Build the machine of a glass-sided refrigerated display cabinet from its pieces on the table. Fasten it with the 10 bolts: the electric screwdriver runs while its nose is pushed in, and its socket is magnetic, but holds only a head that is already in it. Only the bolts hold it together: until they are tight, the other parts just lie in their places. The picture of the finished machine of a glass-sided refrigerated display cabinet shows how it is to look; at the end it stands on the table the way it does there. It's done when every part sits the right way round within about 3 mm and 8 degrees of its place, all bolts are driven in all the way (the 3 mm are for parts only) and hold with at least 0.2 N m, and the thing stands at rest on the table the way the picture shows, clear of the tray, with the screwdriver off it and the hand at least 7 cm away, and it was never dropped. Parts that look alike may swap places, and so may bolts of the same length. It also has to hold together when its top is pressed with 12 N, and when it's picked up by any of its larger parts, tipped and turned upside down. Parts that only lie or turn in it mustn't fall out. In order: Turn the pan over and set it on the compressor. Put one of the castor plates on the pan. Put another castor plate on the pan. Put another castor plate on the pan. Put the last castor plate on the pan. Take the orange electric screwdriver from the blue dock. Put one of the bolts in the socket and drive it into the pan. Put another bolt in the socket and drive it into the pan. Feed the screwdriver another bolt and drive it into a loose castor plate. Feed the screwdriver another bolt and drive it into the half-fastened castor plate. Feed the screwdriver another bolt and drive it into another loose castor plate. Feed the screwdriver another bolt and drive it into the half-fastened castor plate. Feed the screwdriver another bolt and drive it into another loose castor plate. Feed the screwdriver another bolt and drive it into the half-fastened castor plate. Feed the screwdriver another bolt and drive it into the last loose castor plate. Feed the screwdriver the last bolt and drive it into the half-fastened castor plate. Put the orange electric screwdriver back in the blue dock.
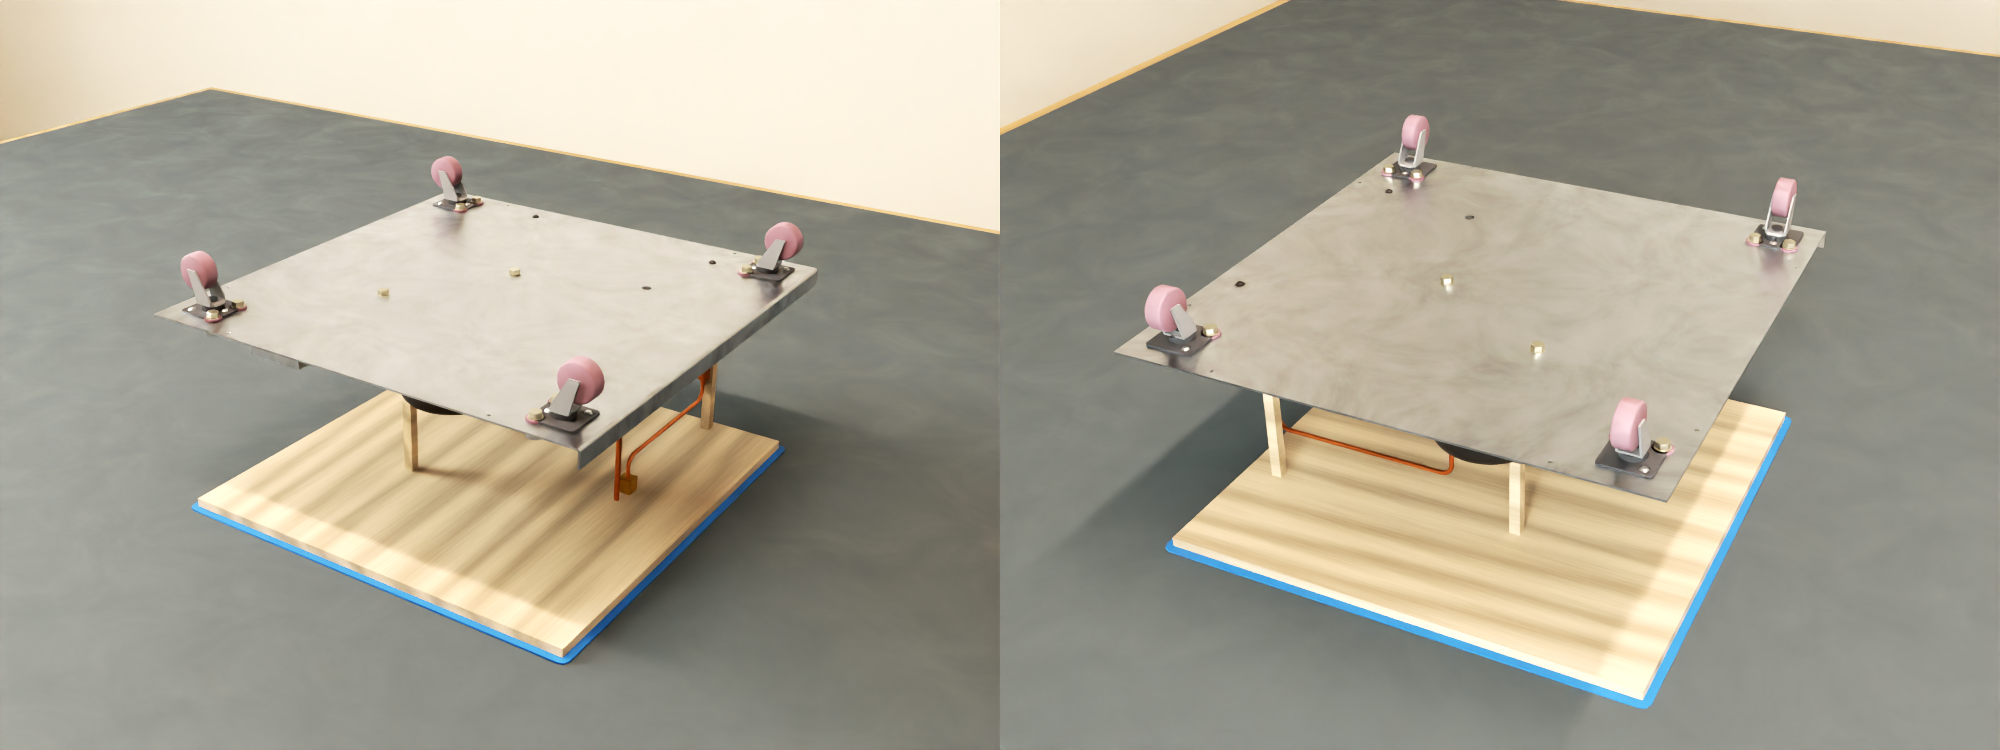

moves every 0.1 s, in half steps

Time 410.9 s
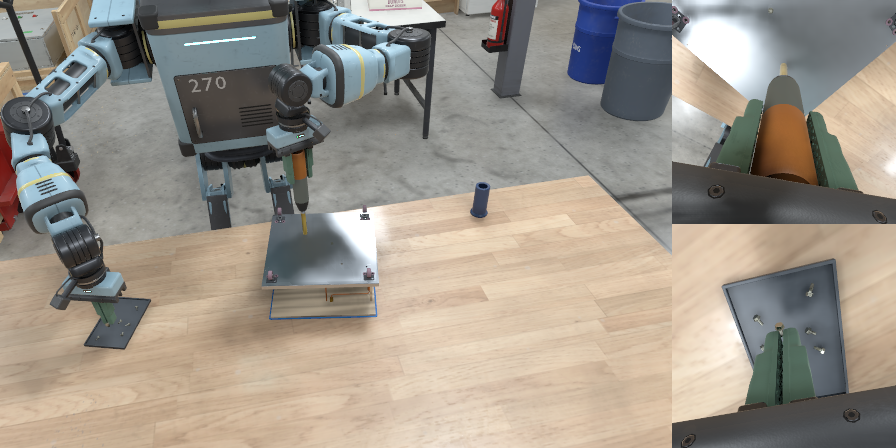C538 R366720447502600500401502511002e330629505 L474662495501600499415500447035e536610540

R537478524502462486500 L500496500
R552470532500446478500 L498490500
R567460539499432472500 L498480502
R576454544496422466500 L496468501500500502500
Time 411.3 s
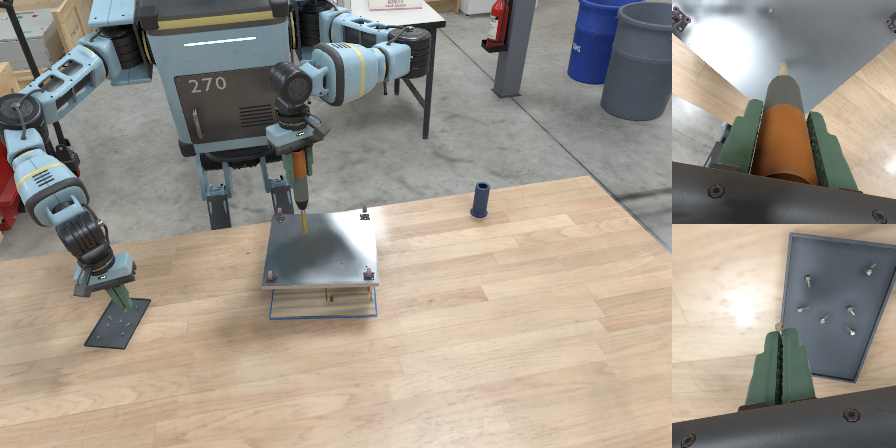C538 R377714453516599504405516473002e325627506 L474660495500600499415500447035e536610540

R579452548490420463500 L488458498499500506500
R577456550486422462500 L477460494496500511500
R579454548482424463500 L458462491493500519500
R577454546479426461500 L443464487492500528500
